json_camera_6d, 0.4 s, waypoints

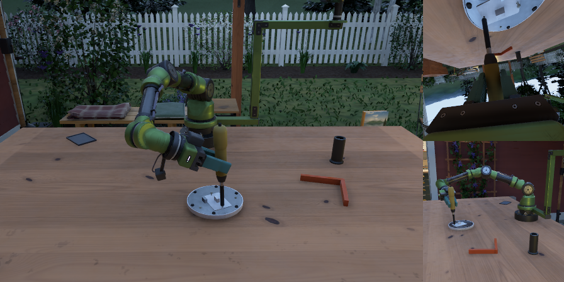R 28 57 878, 86 32 40, -26 -39 88, 32. Camera 539, 0 -92 -38
{"arm": {"position": [0.028, 0.057, 0.878], "rotation": [-0.438, 0.864, 0.250, -0.264, -0.390, 0.882], "gripper": 0.032}}

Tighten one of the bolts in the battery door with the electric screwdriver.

{"arm": {"position": [0.028, 0.060, 0.880], "rotation": [-0.439, 0.863, 0.251, -0.265, -0.391, 0.881], "gripper": 0.000}}
